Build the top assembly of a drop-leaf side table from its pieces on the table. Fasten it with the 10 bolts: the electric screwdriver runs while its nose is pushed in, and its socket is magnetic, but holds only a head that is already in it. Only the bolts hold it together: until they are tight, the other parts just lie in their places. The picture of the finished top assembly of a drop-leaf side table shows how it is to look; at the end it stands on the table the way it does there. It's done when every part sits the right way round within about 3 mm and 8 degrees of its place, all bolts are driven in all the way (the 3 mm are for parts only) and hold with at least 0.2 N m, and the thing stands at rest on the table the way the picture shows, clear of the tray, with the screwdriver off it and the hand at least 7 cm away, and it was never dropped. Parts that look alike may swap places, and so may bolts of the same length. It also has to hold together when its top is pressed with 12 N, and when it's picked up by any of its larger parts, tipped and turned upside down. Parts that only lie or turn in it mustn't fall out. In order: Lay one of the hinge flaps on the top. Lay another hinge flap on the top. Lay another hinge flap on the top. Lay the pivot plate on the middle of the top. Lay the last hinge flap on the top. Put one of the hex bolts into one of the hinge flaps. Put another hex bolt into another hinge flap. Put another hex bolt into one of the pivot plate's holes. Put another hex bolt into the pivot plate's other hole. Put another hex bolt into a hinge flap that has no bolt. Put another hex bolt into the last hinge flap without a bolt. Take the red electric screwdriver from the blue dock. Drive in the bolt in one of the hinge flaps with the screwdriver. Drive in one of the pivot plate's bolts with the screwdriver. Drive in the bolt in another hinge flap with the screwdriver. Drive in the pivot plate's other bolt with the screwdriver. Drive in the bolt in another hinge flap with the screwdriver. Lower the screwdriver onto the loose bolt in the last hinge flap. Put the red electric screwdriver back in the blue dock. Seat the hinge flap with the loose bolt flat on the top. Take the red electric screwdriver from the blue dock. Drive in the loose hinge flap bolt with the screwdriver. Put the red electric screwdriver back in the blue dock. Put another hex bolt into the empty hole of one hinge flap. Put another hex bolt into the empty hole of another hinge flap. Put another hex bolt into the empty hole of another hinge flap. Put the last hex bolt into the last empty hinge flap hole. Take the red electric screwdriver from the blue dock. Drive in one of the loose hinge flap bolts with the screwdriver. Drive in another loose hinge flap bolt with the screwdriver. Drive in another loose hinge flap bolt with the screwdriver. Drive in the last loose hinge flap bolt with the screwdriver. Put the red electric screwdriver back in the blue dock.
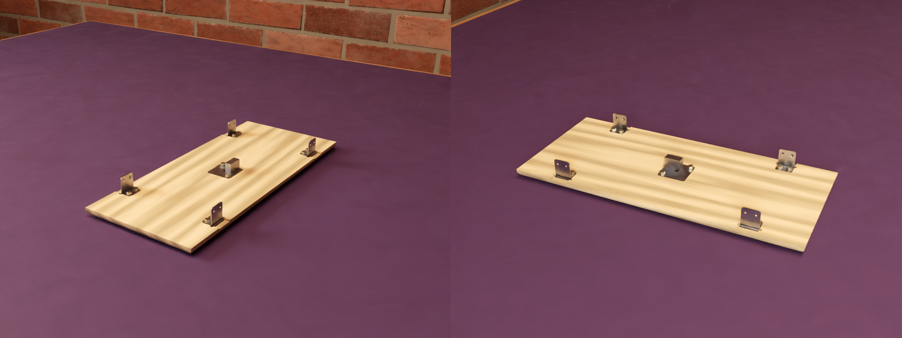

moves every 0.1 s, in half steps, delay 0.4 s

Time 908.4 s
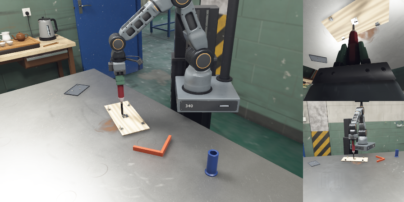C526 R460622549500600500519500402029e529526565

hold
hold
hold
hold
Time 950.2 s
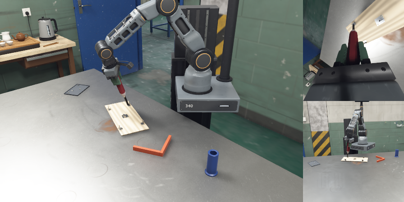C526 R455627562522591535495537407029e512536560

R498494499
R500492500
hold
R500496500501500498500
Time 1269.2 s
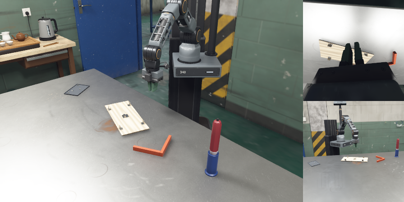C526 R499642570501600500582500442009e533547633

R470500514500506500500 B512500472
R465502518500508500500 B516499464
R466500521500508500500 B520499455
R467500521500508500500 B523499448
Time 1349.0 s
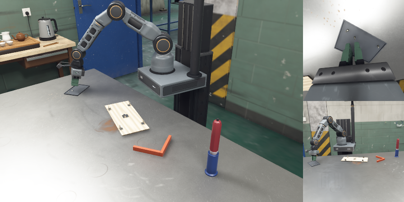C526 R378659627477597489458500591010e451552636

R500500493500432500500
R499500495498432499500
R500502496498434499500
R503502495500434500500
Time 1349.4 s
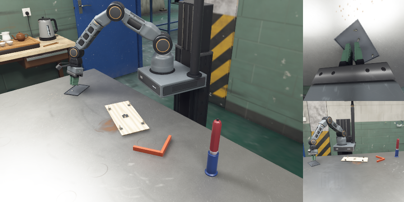C526 R378659626485597479419500559010e449555638

R503502495500432500500
R500500496500432500500
R500502496500432500500
R501502494500432500500
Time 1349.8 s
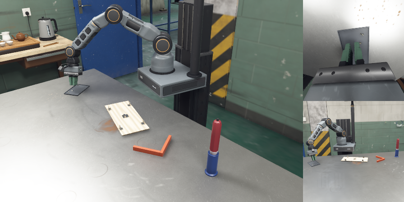C526 R378659625496597474402501519010e447558638

R501502494500434500500
R499502497500434500500
R498500499500432500500
R499502497500432500500
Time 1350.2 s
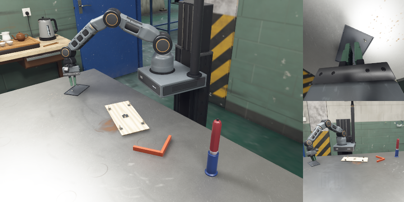C526 R379659624510596476407501462010e443564637

R499502497500432500500
R499504497500432500500
R501504498500434500500
R501504498500434500500
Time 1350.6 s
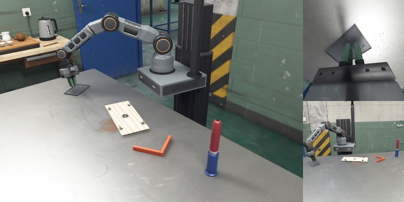C526 R379659623520596482432501426010e441568636

R498502499500432500500
R498502499500432500500
R497500498500432500500
R497500498500432500500
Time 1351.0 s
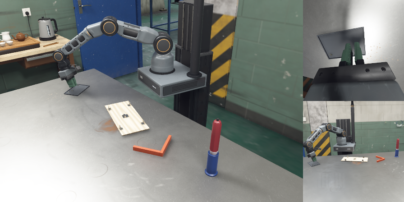C526 R379660623526596494476500403010e440573632

R495502497500434500500
R495502497500432500500
R497502498500432500500
R495502497500434500500
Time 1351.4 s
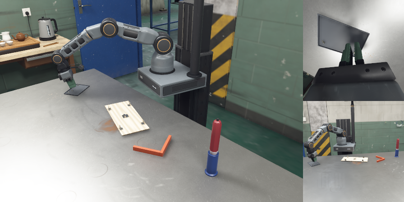C526 R378660623525596509533500406010e440574628

R493502496500432500500
R493502496500432500500
R495502497500434500500
R495502497500434500500
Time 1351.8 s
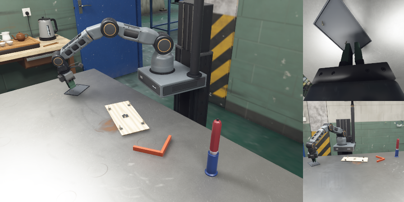C526 R377661622518596520575499434010e441572625

R495502497499434502500
R496502495499434502500
R494500494502432501500
R494502494502432501500
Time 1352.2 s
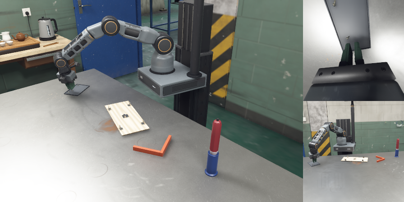C526 R375661621507596526598499479010e443568623

R494502494500434500500
R496502495500438500500
R494500494500444500500
R498500496500458500500
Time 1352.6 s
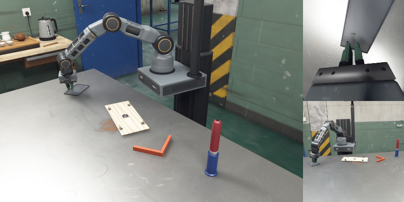C526 R374662620494596526597499523010e445565623

R499500497500476500500
R500500500500490500500
R500500500500496500500
hold
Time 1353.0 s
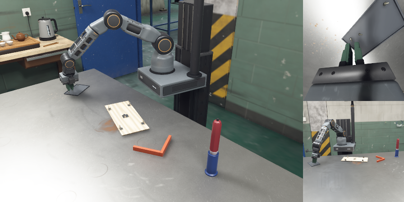C526 R373662619483596520574499567010e447561624

hold
hold
hold
hold
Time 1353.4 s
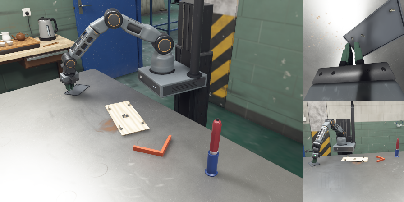C526 R373662618481596519568499573010e447561624

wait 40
R495502504
R488504512
R477510523
R464518532
R470524526
R486524512
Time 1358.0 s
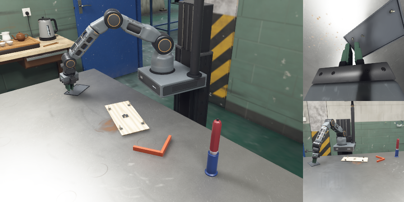C526 R372662619481596519568499573010e447561624

R499518502
R500510500
R500504500
hold
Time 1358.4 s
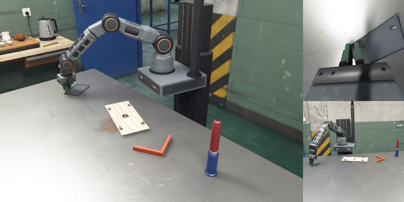C526 R366667625481596519568499573010e443568627

hold
hold
hold
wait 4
R500500500500500500497
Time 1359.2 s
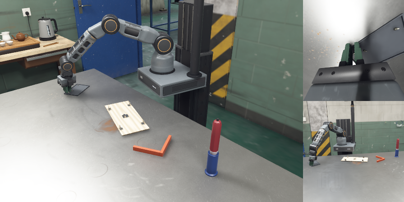C526 R366668624481596519568499573010e442569627

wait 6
R500500500500500500496
hold
hold
R500500500500500500509
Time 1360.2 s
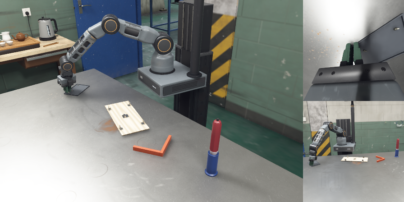C526 R366668624481596519568499573007e442569627

hold
hold
hold
hold
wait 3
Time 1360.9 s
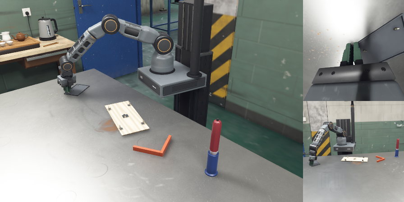C526 R366668624481596519568499573007e442569627

hold
R500498500
R501490498
R502476497
R508458491502498501500
R521452480502496504500
R545466464507492509500
R564484447510490511500
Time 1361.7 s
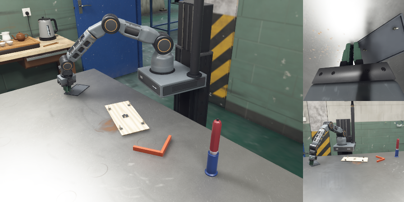C526 R366667624481596519568499573007e443568627

R575494437512488512500
R577496434511488513500
R577492434511488513500
R576492436511488513500
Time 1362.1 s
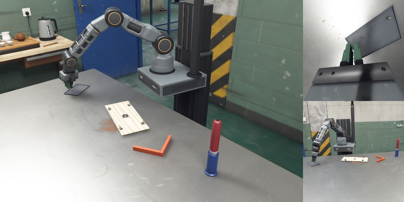C526 R375659617474594522564500576007e450556622

R575494437510488515500
R571496440510488515500
R574496439510488515500
R576496438508490514500
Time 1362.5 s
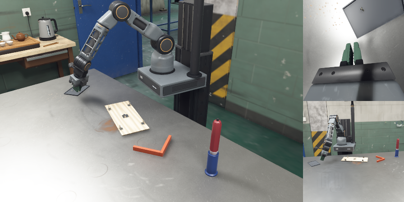C526 R392657602462589527557499582007e460548613

R575494437508490514500
R575492437510488515500
R577494437509488517500
R577496437507488516500
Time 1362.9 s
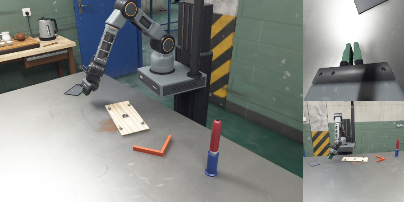C526 R406656591451583528550500587007e467545606

R576494436507488516500
R575494433507488516500
R575496433507488516500
R578496432507488516500
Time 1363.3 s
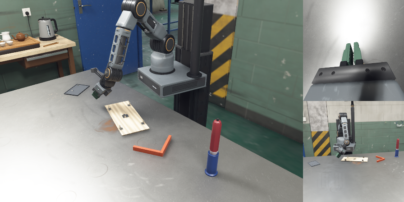C526 R424654575438573528541500591007e480544594

R575496433504488516500
R572496434504488516500
R573496432506488517500
R576498431504488516500
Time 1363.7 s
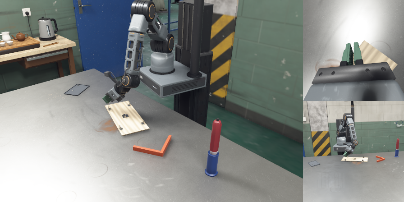C526 R441653561427563526533499595007e492547585

R579496431504488516500
R577494434504488516500
R576494438503488518500
R580496440503486518500
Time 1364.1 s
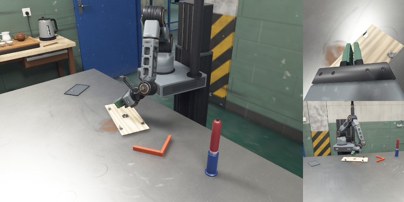C526 R455652548418554521525500597007e502551579

R577498437501486517500
R575496433501488517500
R577494430501488517500
R580492432501488517500
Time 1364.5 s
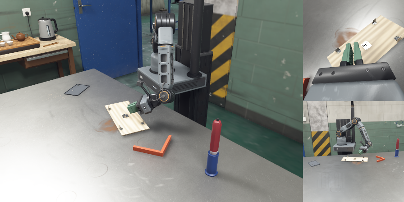C526 R475651532409540514515500599007e518560571

R578492432501486517500
R576494431500486519500
R575496433500488519500
R574500435499488518500
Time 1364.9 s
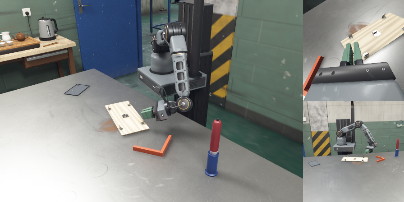C526 R492650517404528506506500600007e529571567

R567508438500488516500
R554520448499488513500
R532532470499492509500
R510540492
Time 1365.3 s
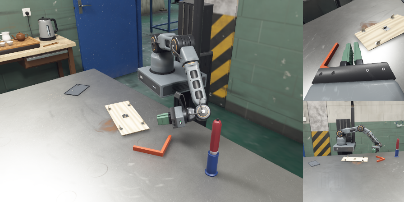C526 R508649502401515497497500600007e538587565

R497534501
R497522501
hold
R500502500
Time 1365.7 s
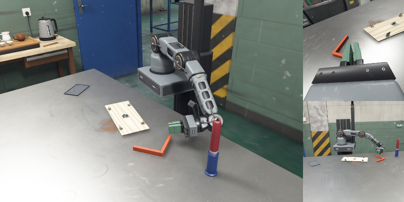C526 R516654496401508492492500600007e541601566

hold
hold
hold
hold
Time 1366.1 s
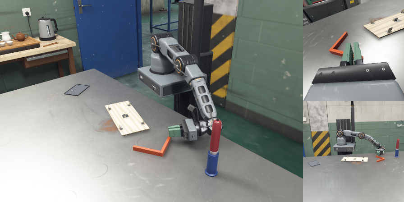C526 R516658496401508492492500600007e541607566

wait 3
R499502502
R499504502
R500504500
R500504500
R499506502
R499506502
R500506500
R500500500
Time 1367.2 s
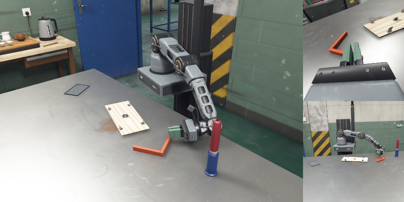C526 R516659496401508492492500600007e541607566

hold
hold
hold
hold
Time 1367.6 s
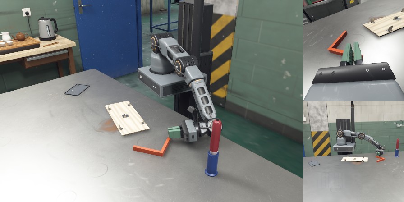C526 R516660496401508492492500600007e541608566

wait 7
R500500500500500500514
hold
hold
hold
hold
R499498502500500496500
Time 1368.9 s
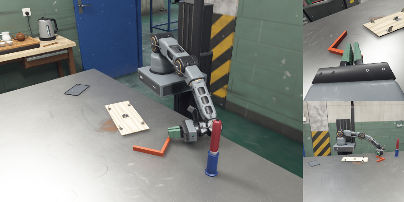C526 R516659496401508492492500600012e541608566

R497498501500500488500
R496498500502502473500
R496498500502502457500
R495498501503504444500
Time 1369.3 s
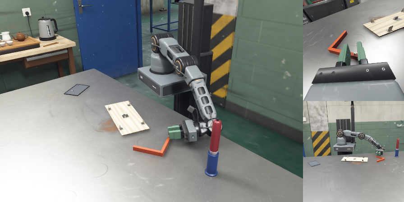C526 R516659496401509492492500600021e541607566

R495500501503508437500
R495502501502512434500
R497500501502514434500
R502500501500516434500
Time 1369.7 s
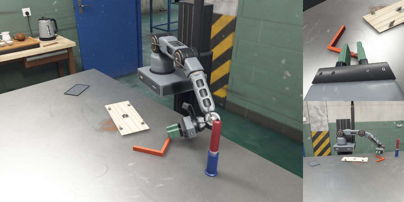C526 R515659496407537494494500600021e539592565

R504502500497518435500
R507506500494520436500
R513506498493524438500
R520508498491526441500
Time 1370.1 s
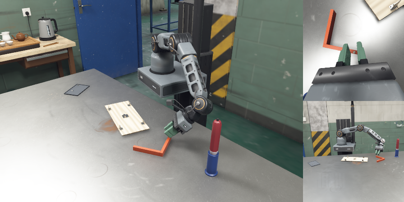C526 R515660496436577503504500600021e531577566

R522512494490524447500
R520512493490520459500
R513508494492512474500
R508504498497506486500
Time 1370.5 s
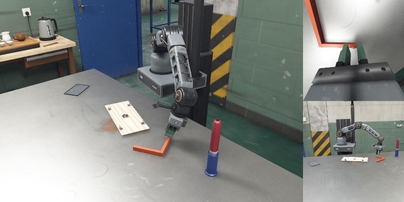C526 R517661496477597505521500598021e521570567

hold
hold
hold
hold
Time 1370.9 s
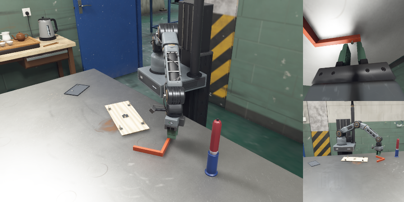C526 R521663495498600500531500595021e518568567

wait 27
R500502500
R497502501500500500496
hold
hold
hold
R500500500500500500496
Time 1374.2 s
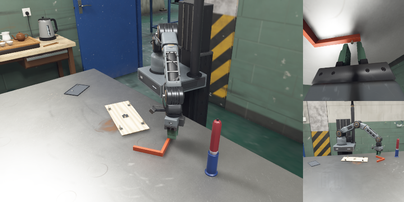C526 R521663495499600501531500595021e517568567

hold
R500500500500500500496
hold
R500500500500500500497
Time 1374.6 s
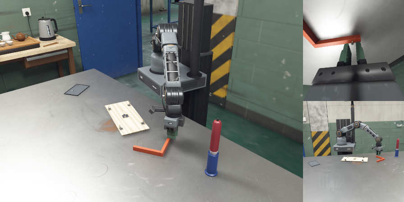C526 R520663495499600501531500595014e517568567

hold
R500500500500500500497
hold
hold
